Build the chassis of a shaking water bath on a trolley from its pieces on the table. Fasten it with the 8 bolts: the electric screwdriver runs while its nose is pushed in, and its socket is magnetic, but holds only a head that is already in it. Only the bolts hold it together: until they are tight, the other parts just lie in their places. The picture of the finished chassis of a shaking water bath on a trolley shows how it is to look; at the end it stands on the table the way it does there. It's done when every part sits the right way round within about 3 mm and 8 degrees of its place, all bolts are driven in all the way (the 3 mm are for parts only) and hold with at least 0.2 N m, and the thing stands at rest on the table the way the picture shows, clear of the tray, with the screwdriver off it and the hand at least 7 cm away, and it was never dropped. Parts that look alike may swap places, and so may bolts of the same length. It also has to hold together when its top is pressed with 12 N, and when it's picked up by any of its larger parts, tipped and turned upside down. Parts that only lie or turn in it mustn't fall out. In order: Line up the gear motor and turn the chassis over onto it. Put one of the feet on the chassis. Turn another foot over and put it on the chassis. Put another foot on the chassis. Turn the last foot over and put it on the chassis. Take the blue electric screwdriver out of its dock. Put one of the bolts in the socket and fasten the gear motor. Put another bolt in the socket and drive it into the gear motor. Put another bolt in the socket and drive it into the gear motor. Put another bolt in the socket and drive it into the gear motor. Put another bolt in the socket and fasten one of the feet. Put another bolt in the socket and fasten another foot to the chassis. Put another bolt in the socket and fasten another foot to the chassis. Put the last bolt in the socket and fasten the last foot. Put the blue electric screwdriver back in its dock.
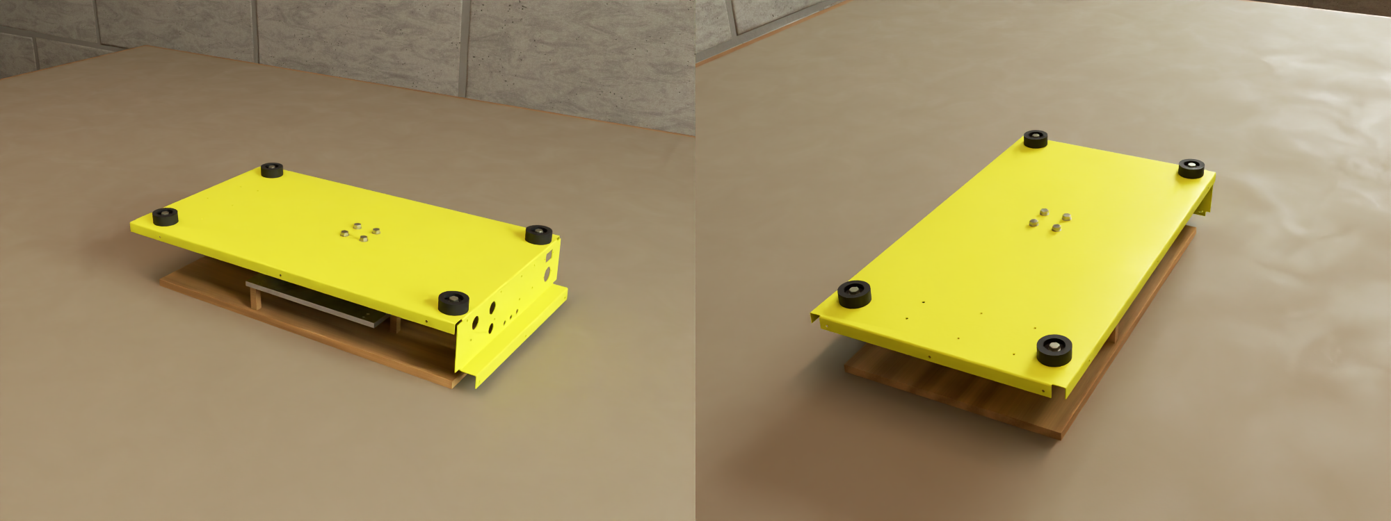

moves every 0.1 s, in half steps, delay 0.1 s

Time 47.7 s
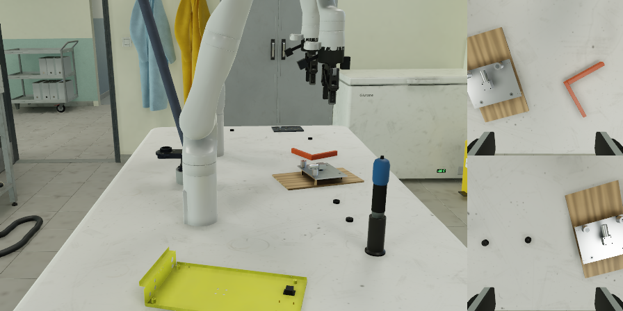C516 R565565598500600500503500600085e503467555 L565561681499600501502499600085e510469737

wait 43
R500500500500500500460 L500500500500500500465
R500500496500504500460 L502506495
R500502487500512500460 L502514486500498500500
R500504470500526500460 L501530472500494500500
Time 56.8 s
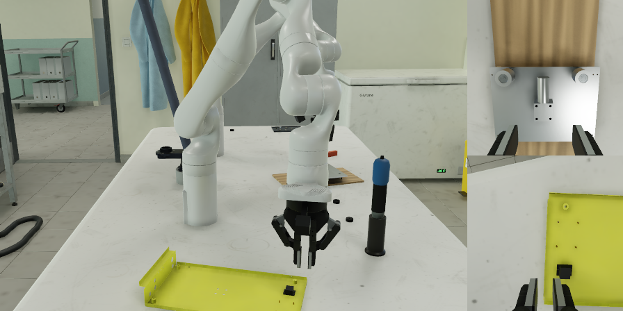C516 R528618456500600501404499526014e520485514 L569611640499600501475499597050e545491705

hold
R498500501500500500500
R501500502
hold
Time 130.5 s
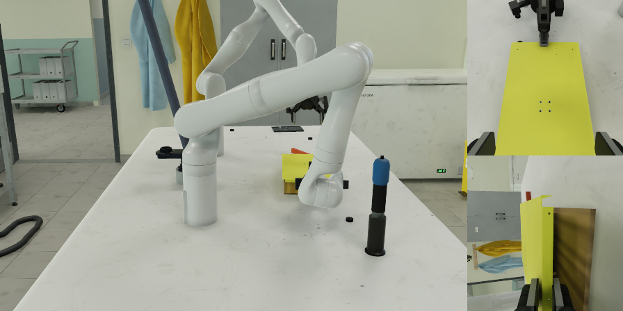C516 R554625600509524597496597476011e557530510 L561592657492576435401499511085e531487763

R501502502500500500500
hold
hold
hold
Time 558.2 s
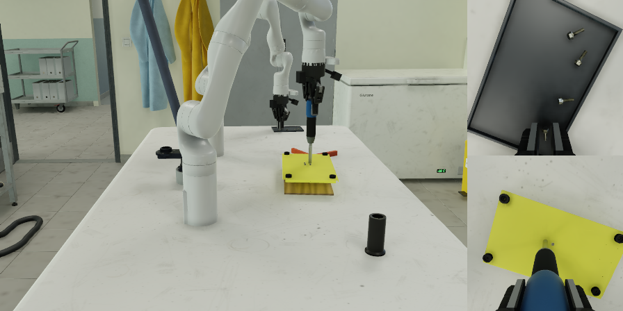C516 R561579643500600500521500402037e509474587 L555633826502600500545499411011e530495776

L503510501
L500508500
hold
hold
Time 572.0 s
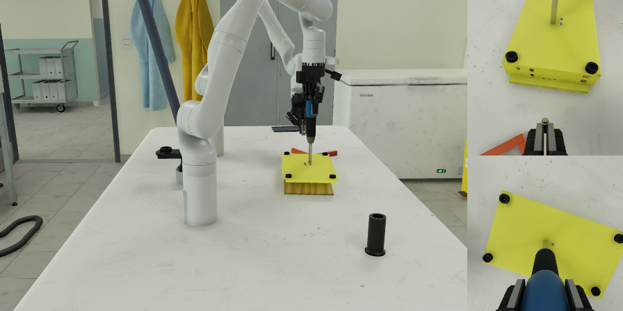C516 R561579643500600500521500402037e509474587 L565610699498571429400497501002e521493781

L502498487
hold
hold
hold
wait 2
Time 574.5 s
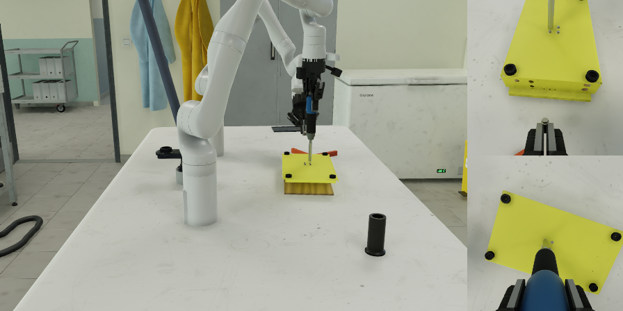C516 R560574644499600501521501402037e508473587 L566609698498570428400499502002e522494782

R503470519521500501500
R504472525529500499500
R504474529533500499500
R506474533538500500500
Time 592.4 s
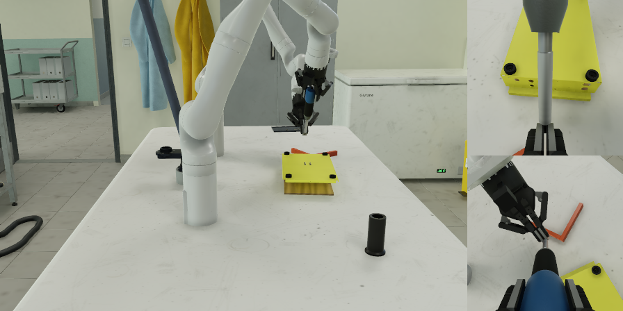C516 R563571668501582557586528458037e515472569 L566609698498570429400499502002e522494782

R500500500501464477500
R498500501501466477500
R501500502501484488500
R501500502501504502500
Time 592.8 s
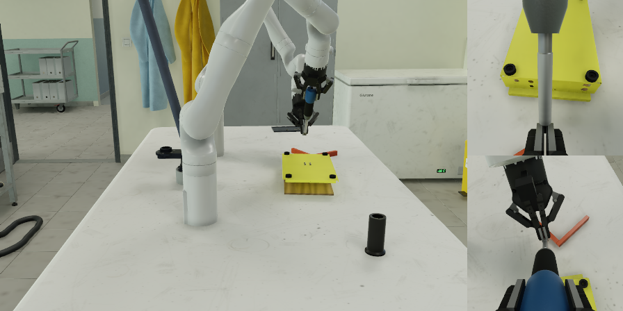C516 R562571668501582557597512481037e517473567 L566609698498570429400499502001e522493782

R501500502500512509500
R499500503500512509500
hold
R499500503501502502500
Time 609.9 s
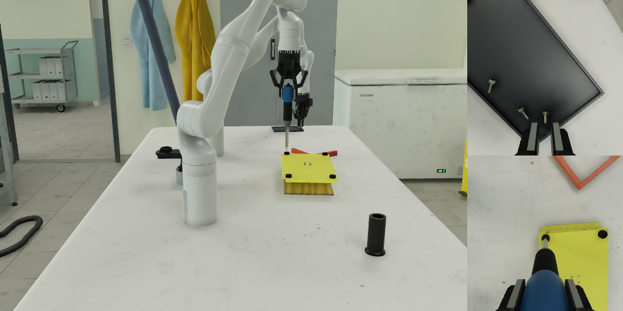C516 R544573672499600499598501480037e513481601 L578631825499600502562499579011e555511763

R498502501
hold
R500498500
R500500500
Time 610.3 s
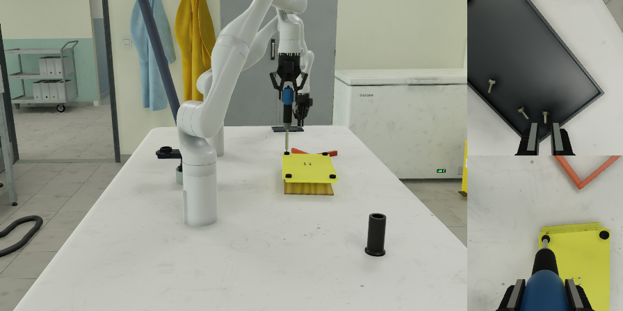C516 R543574673499600499598501480037e513481601 L578631825499600502562499579011e555511763

hold
R502502499
R502502499
R500502500
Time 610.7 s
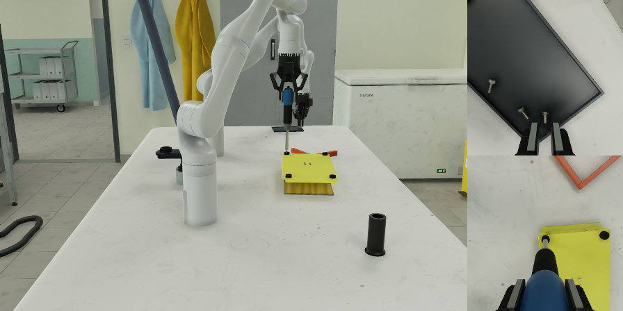C516 R544574673499600499598501480037e513481601 L578631825499600502562499579011e555511763

R500500500
hold
hold
hold
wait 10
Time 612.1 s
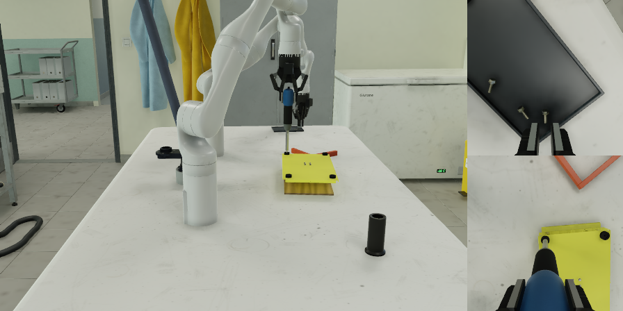C516 R544575673499600499598501480037e514481602 L578631825499600502562499579011e555511763

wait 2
R500500500
R501500497
R501500497
R502500499
hold
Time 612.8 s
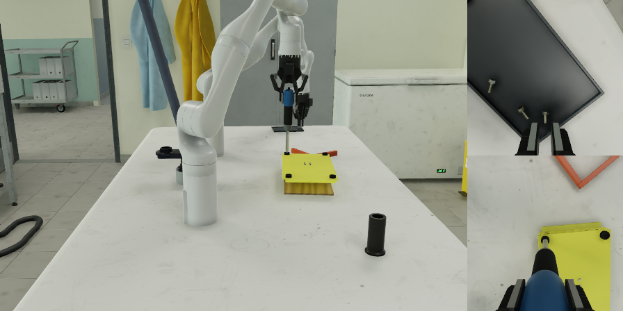C516 R544575672499600499598501480037e514481601 L578631825499600502562499579011e555511763

hold
R498500501
hold
R499502498
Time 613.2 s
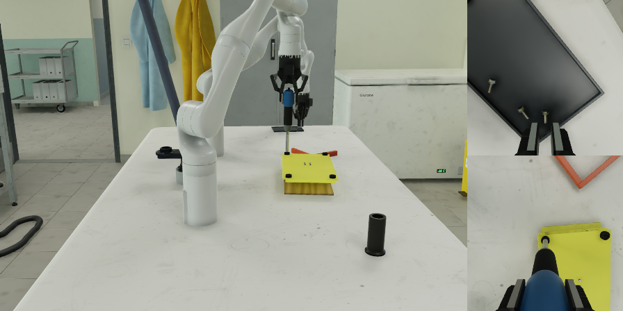C516 R544576672499600499598501480037e514481602 L578631825499600502562499579011e555511763

R502502499
R502500499
hold
hold
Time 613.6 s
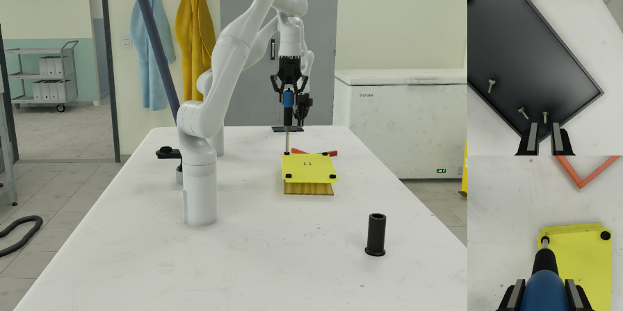C516 R544576672499600499598501480037e514481601 L578631825499600502562499579011e555511763

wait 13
R500502500
R500506500
R500510500
hold
R499510498
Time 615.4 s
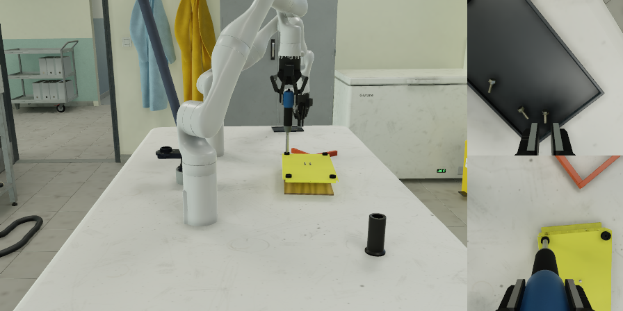C516 R544576672499600499598501480037e514481602 L578631825499600502562499579011e555511763

R499512498
hold
hold
R499512498
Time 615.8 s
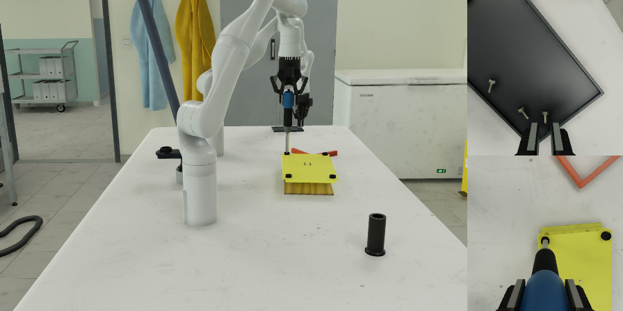C516 R544577672499600499598501480037e514481601 L578631825500600502562499579011e555511763

hold
R499512498
hold
R501514497
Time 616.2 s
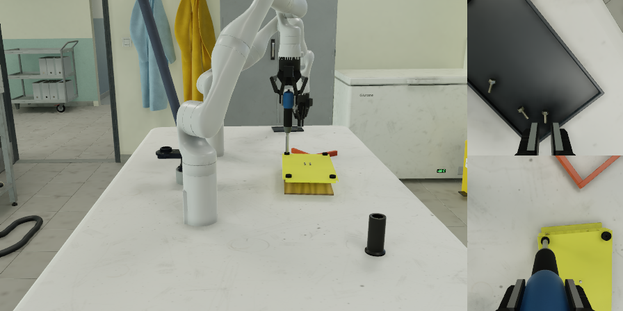C516 R544577672499600500598501480037e514481601 L578631825500600502562499579011e555511763

hold
hold
R499512498
hold
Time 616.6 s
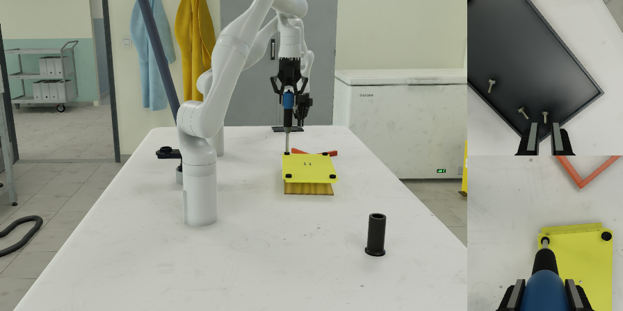C516 R544577672499600500598501480037e514481601 L578631825500600502562499579011e555511763

hold
hold
hold
hold
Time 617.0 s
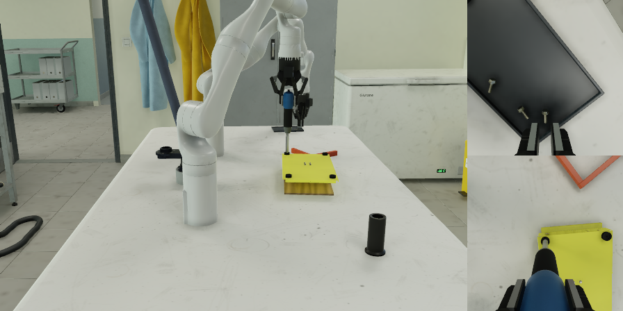C516 R544577672499600500598501480037e514481601 L578631825500600502562499579011e555511763

R499512498
hold
hold
hold
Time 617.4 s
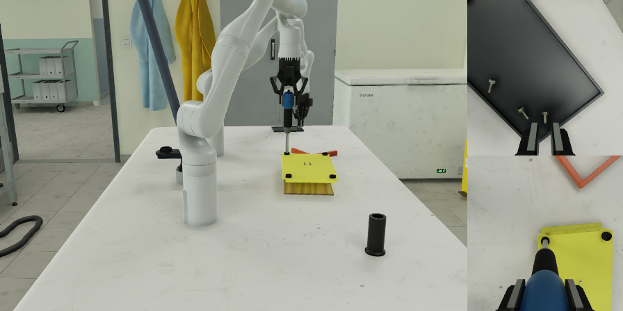C516 R544577672499600500598501480037e514481601 L578631825500600502562499579011e555511763

R499512498
hold
hold
R501512497
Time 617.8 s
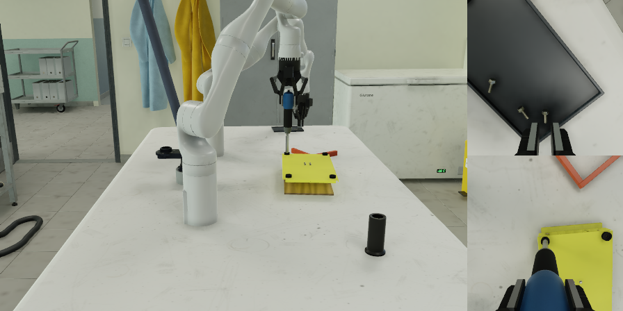C516 R544577672499600500598501480037e514481601 L578631825500600502562499579011e555511763

hold
R499514498
hold
R499512498
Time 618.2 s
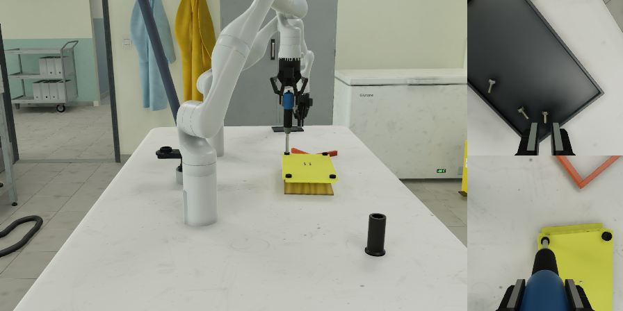C516 R544578672499600500598501480037e514481601 L578631825500600502562499579011e555511763

hold
R501514497
hold
hold
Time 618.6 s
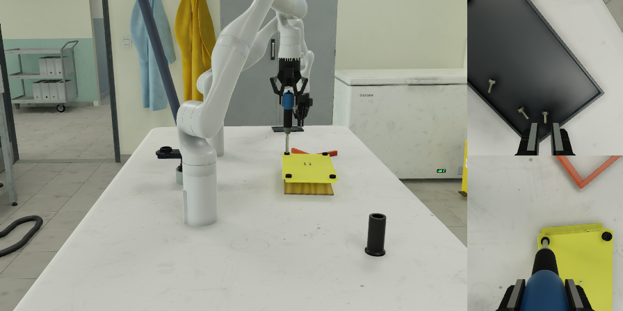C516 R544578672499600500598501480037e514481601 L578631825500600502562499579011e555511763

hold
hold
R499514498
hold
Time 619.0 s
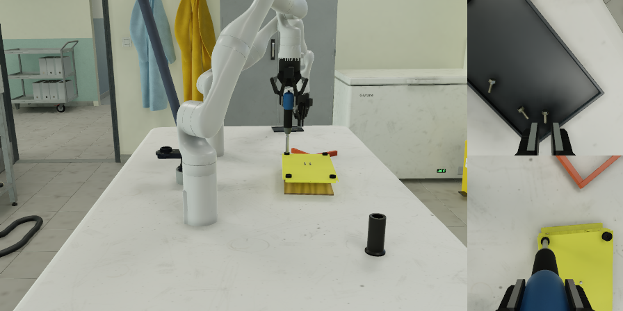C516 R544578672499600500598501480037e514481601 L578631825500600502562499579011e555511763

hold
hold
hold
hold
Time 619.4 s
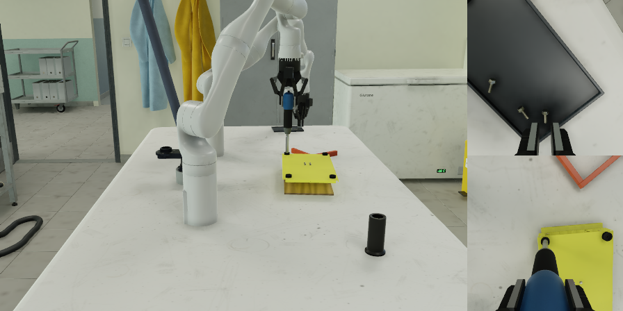C516 R544578672499600500598501480037e514481601 L578631825500600502562499579011e555511763

hold
hold
hold
hold
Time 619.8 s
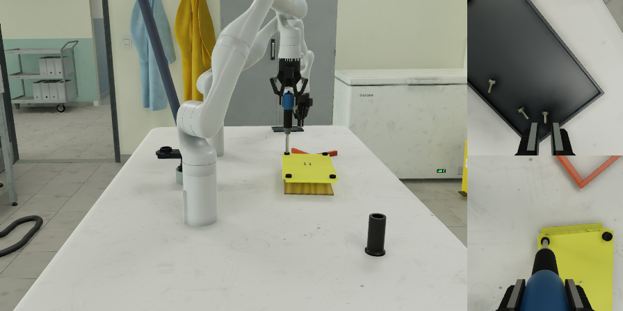C516 R544578672499600500598501480037e514481601 L578631825500600502562499579011e555511763

R499514498
hold
hold
hold
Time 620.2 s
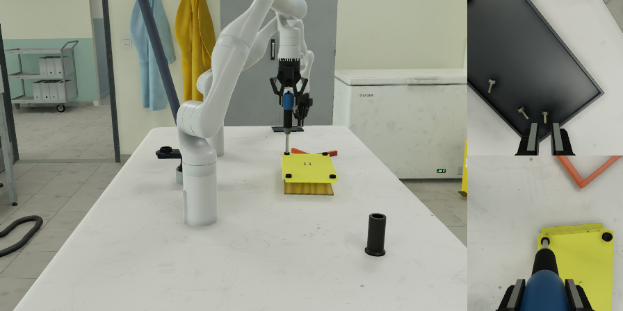C516 R544578672499600500598501480037e514481601 L578631825500600502562499579011e555511763

hold
hold
hold
hold
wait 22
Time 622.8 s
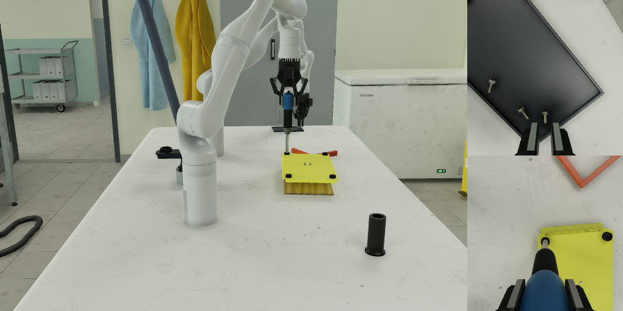C516 R544578672499600500598501480037e514481601 L578631825500600502562499579011e555511763

hold
hold
hold
hold
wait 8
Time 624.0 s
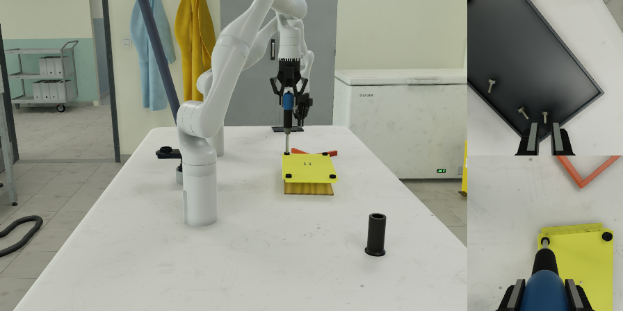C516 R544578672499600500598501480037e514481601 L578631825500600502562499579011e555511763

hold
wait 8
L497502504
L492504506
L487506509e503506505
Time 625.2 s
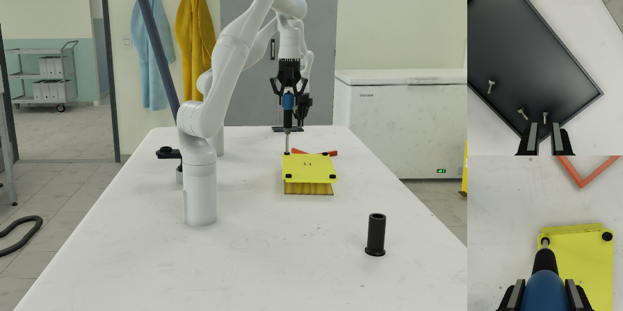C516 R544578672499600500598501480037e514481601 L577631826499600502562499579011e554512764

L485508510
L490510507500502500500
L494510505
L497510499
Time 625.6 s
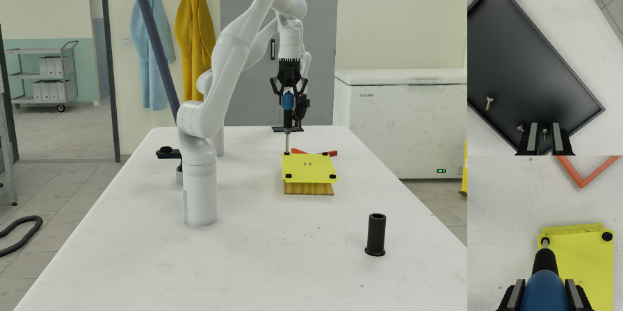C516 R544578672499600500598501480037e514481601 L575633828499600502563499578011e555513765

L497508499
L500508500
hold
L498502501
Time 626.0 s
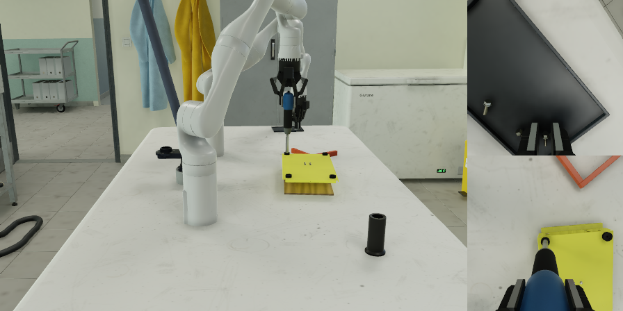C516 R544578672499600500598501480037e514481601 L575634828500600502563499578011e555514765

L498500501500500500495
L498500501500500500497
hold
L500500500500500500497
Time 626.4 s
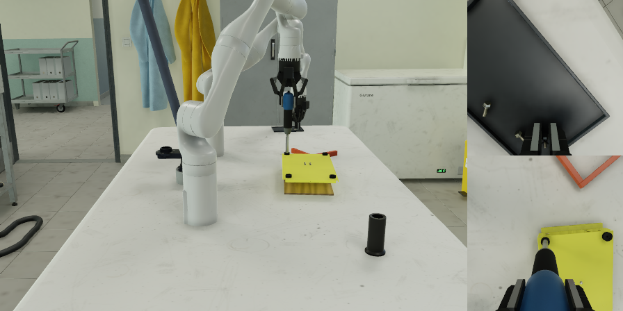C516 R544578672499600500598501480037e514481601 L575634828500600502563499578006e555513765

hold
hold
L497498504
L492498506
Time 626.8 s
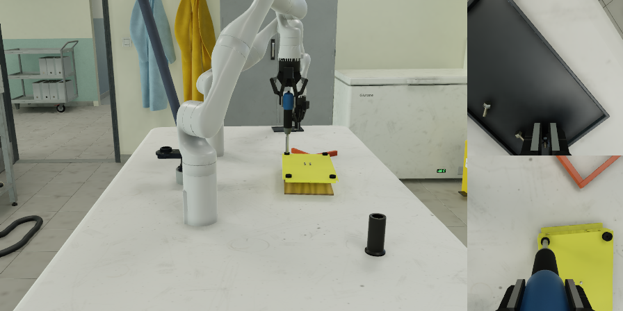C516 R544578672499600500598501480037e514481601 L574634828500600502563499578006e555513766

L487496509
L487498509
L490500507
L494502505
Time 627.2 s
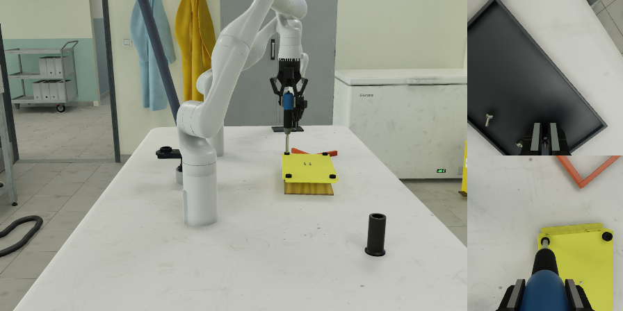C516 R544578672499600500598501480037e514481601 L572634830500600502563499578006e554513767

L497504504
hold
L500502500500500500505
hold
